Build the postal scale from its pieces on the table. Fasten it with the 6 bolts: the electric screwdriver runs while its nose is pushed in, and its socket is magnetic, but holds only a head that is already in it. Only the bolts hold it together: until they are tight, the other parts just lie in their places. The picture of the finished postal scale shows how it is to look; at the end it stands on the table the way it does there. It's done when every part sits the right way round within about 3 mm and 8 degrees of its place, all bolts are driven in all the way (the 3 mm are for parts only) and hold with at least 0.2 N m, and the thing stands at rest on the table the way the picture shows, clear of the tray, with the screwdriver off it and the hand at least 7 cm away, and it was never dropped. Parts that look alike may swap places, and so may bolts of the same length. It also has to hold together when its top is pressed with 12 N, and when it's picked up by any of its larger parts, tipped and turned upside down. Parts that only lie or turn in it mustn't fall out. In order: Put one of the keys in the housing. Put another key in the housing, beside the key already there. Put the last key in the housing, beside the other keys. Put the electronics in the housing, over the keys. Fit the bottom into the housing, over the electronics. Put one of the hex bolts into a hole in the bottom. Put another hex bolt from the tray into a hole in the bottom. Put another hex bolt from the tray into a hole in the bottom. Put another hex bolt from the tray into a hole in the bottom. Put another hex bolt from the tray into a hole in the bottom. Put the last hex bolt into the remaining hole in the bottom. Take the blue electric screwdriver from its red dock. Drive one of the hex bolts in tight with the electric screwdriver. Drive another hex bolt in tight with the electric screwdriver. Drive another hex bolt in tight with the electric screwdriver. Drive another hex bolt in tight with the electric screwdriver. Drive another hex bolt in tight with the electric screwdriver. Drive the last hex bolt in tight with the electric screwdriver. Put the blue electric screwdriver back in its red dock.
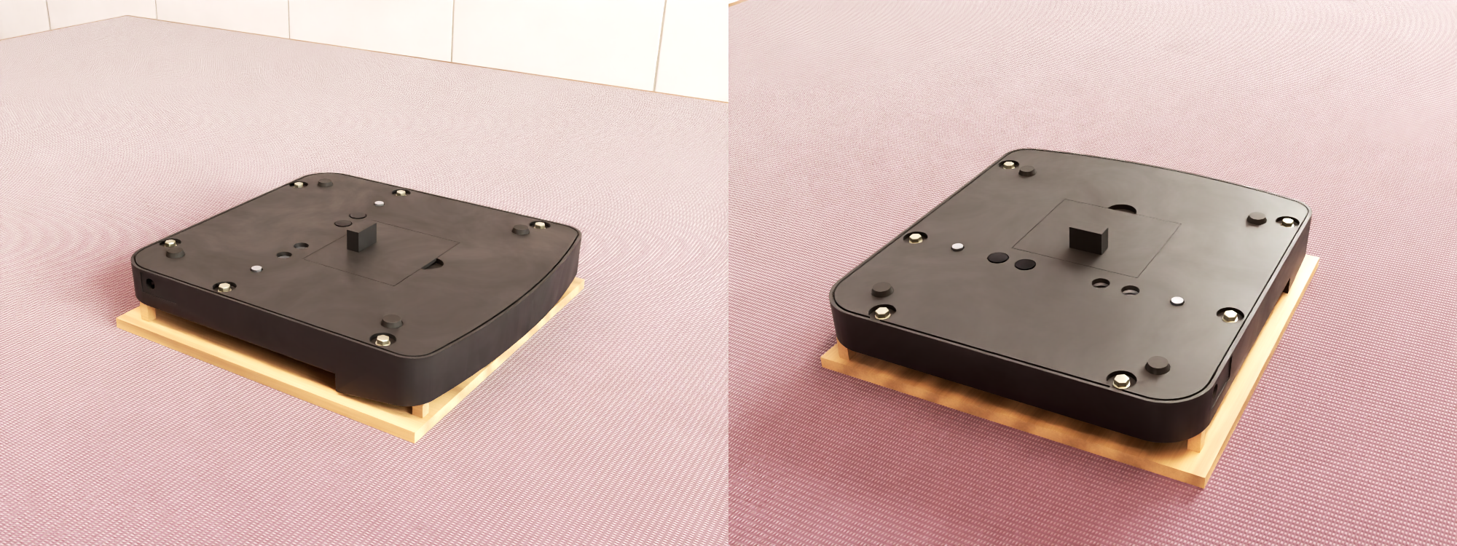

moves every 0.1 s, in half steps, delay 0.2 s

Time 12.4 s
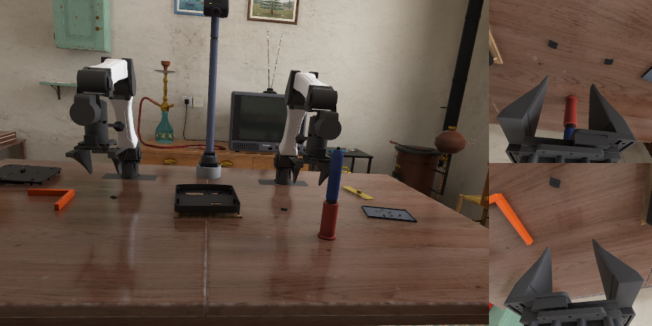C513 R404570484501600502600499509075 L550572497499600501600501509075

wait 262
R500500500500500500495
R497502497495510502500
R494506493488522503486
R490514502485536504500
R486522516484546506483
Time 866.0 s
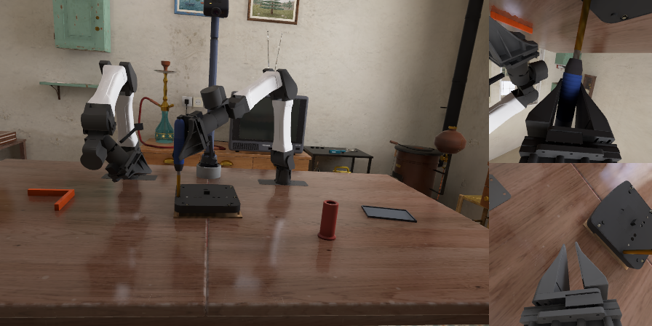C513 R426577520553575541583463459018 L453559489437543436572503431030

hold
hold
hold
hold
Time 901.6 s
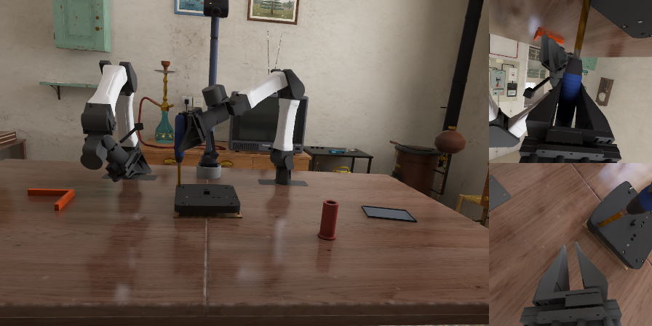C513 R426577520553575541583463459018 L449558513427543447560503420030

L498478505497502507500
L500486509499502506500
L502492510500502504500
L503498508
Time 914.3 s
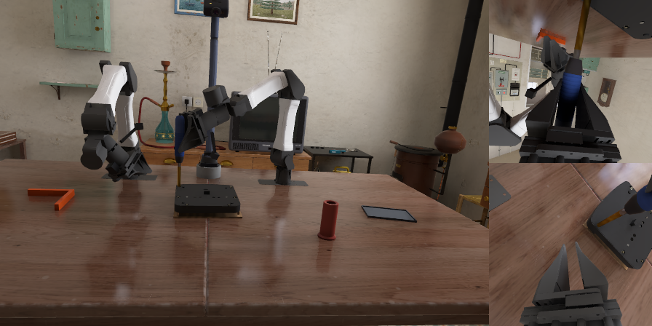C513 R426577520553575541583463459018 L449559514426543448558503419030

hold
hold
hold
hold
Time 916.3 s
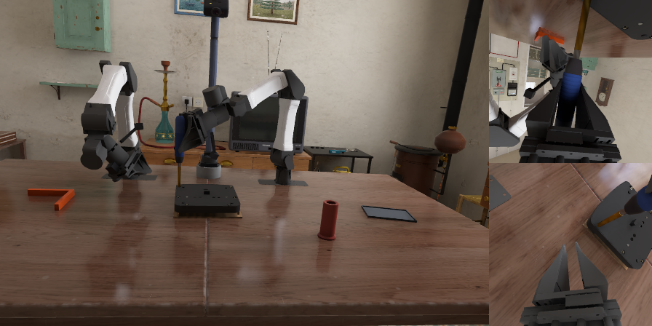C513 R426577520553575541583463459018 L449559514427543448559503420030

hold
hold
hold
hold
hold
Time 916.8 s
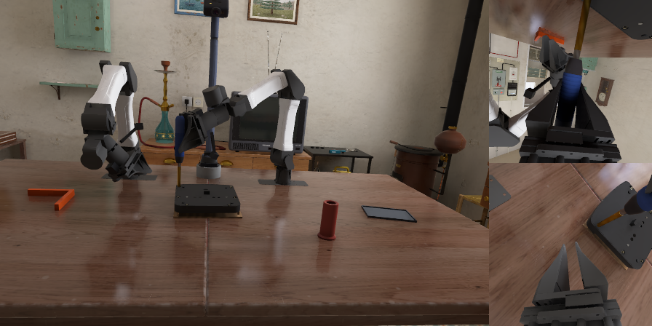C513 R426577520553575541583463459018 L449559514427543448559503420030

hold
hold
hold
hold
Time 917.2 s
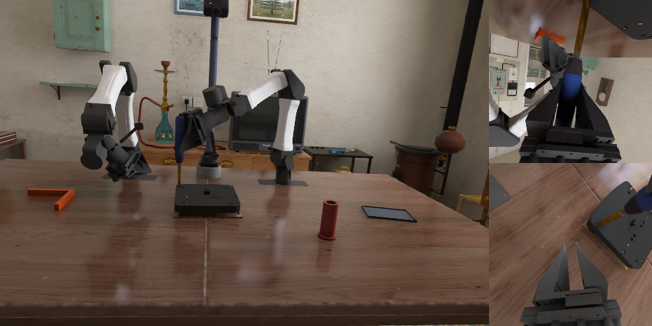C513 R426577520553575541583463459018 L449559514427543448559503420030

hold
hold
hold
hold
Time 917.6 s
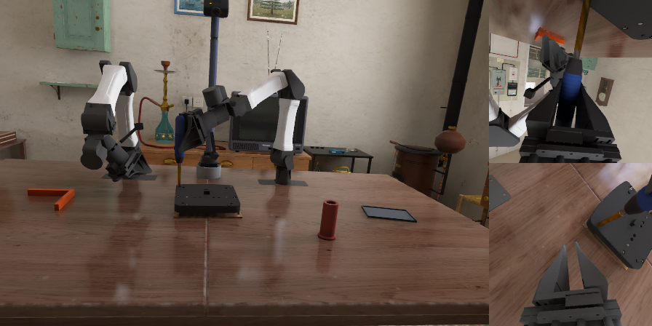C513 R426577520553575541583463459018 L449559514427543448559503420030

hold
hold
hold
hold
hold
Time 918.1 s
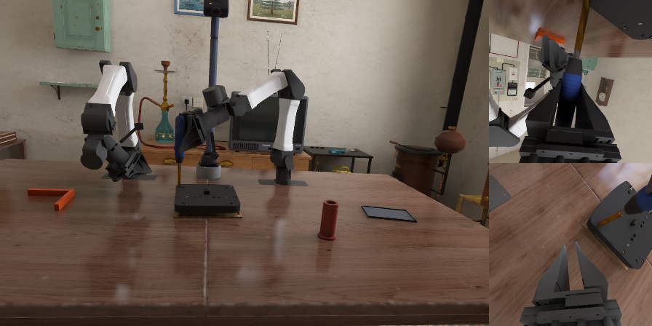C513 R426577520553575541583463459018 L449559514427543448559503420030

hold
hold
hold
hold
hold
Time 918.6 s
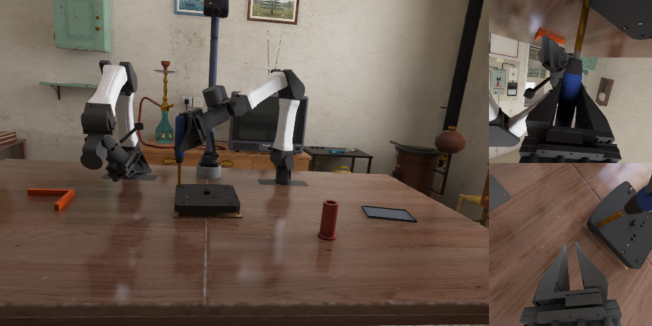C513 R426577520553575541583463459018 L449559514427543448559503420030

hold
hold
L497508501
hold
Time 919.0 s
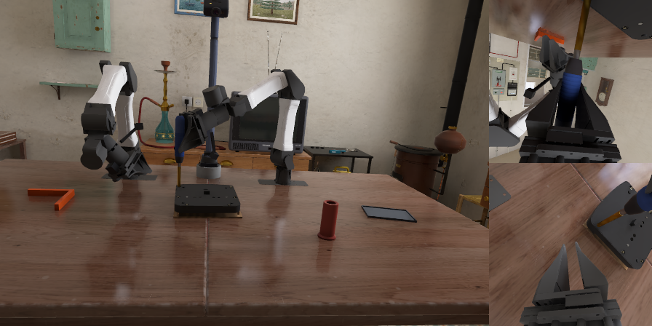C513 R426577520553575541583463459018 L449559514427543447559503420030

hold
hold
hold
hold
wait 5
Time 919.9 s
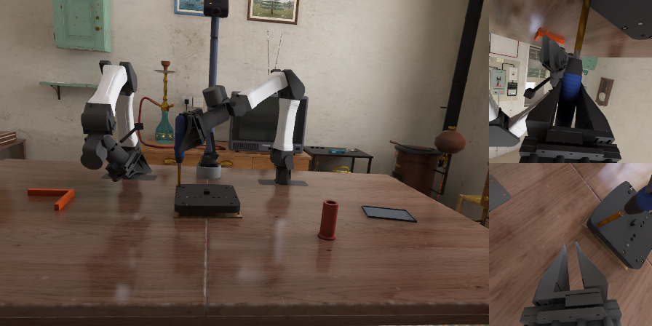C513 R426577520553575541583463459018 L449559514427543447559503420030

hold
hold
hold
hold
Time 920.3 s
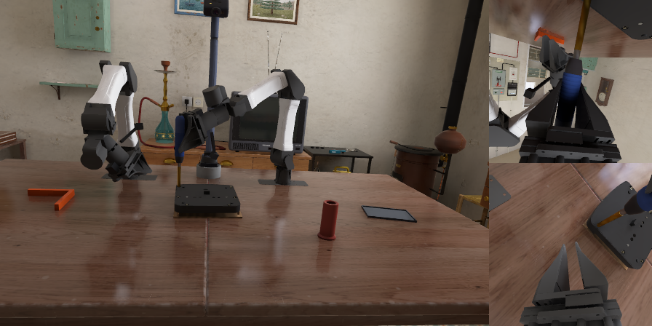C513 R426577520553575541583463459018 L449559514427543447559503420030

hold
hold
hold
hold
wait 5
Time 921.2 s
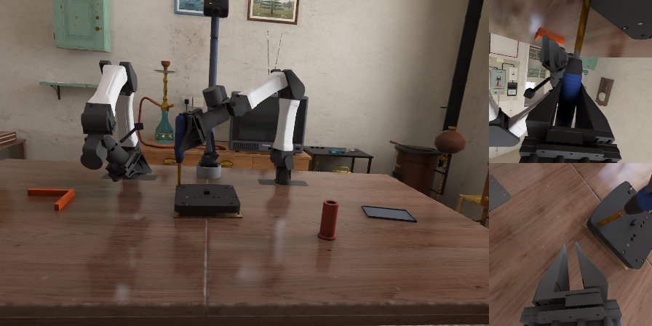C513 R426577520553575541583463459018 L449559514427543447559503420030

hold
hold
hold
hold
hold
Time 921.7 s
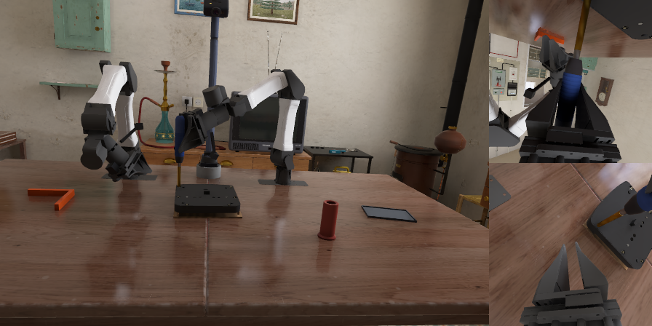C513 R426577520553575541583463459018 L449559514427543447559503420030

hold
hold
L505526504503498497500
L513550510509498491500
L523576517515498480500
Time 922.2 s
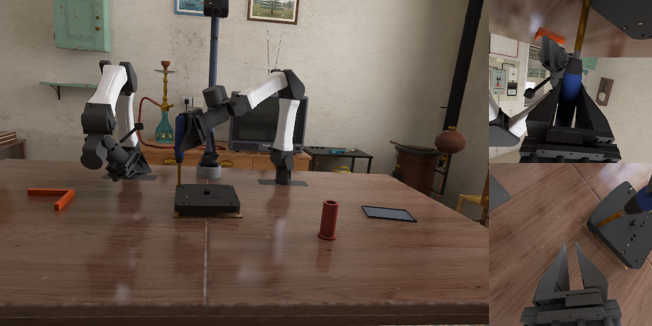C513 R426577520553575541583463459018 L449559514427543447559503420030

L533604525521500472500
L545626533527500464500
L557646540532500457500
L559652544533500455500
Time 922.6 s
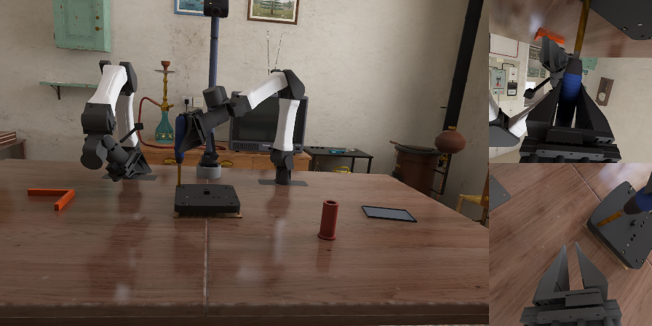C513 R426577520553575541583463459018 L449559514427543447559503420030

hold
L559646546
hold
hold
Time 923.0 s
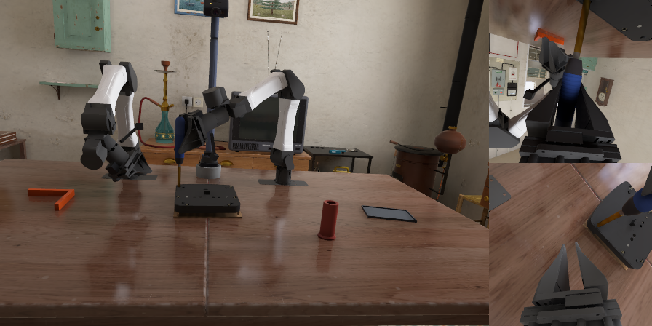C513 R426577520553575541583463459018 L450560514427544447560503420030

hold
hold
hold
hold
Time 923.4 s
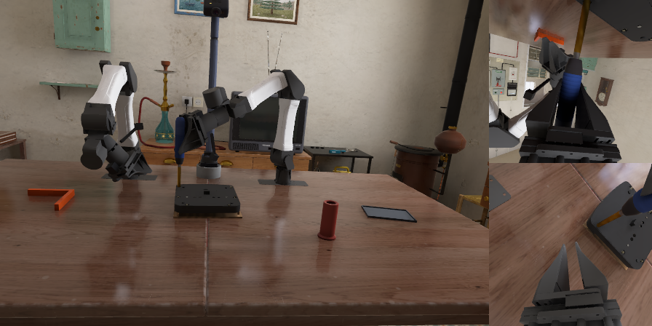C513 R426577520553575541583463459018 L450561514427544447560503420030

hold
hold
hold
hold
